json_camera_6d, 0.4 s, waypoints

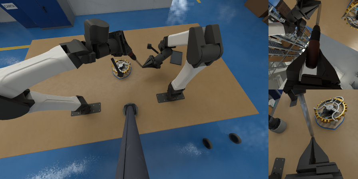R 64 -162 631, -72 51 47, -30 -84 46, 1. L -34 -208 483, 55 -53 65, -82 -18 55, 34. Camera 621, 0 -39 -92
{"right": {"position": [0.064, -0.162, 0.631], "rotation": [-0.626, -0.196, -0.755, -0.295, -0.836, 0.462], "gripper": 0.001}, "left": {"position": [-0.034, -0.208, 0.483], "rotation": [0.172, 0.830, 0.531, -0.817, -0.181, 0.547], "gripper": 0.034}}

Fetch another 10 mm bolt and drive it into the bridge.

{"right": {"position": [0.064, -0.163, 0.629], "rotation": [-0.618, -0.204, -0.759, -0.290, -0.838, 0.462], "gripper": 0.000}, "left": {"position": [-0.035, -0.208, 0.480], "rotation": [0.178, 0.830, 0.529, -0.815, -0.177, 0.551], "gripper": 0.024}}
